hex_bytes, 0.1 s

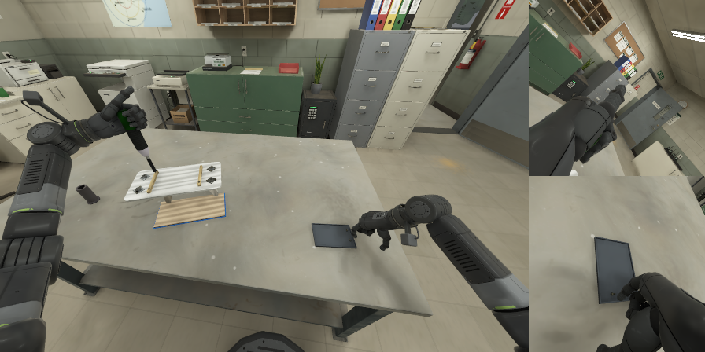R 354 569 313, 16 98 -12, -75 21 62, 47, tips 15 4 123, 15 89 124, 6 44 74, -10 41 66, -21 39 59. L -343 193 495, 100 -3 -8, -8 11 -99, 0, tips 65 -95 80, 22 -37 71, 5 -38 74, -11 -34 73, -29 -44 76. Base. Head 7 38. Camera 1376, 0 65 76, 100 1 0

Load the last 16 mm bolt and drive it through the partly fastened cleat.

8037FD7FE8008008008398008008008008008008008008008008008008008008007DB806807800800800FE9800800800800800800800800800800800800800800800800800800800800
